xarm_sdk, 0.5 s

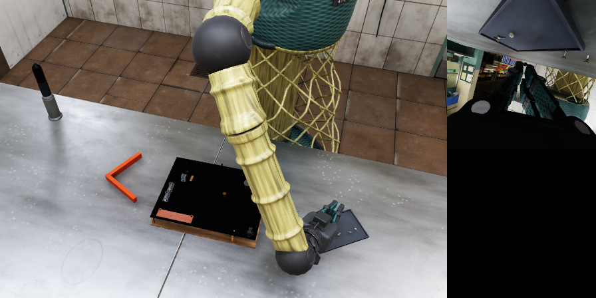R 660 -326 826, -38 86 -35, -92 -40 0, 7. Base. Camera 1094 -893 1762, -60 33 -73, 48 88 0
arm.set_servo_cartesian([660.2, -325.6, 826.1, -179.4, 69.6, -65.7])
arm.set_gripper_position(51)
base.move(0.0, 0.0, 0.0)

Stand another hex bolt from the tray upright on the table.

arm.set_servo_cartesian([632.9, -328.4, 844.2, -180.5, 49.8, -60.9])
arm.set_gripper_position(59)
base.move(-0.1, 0.0, 0.0)
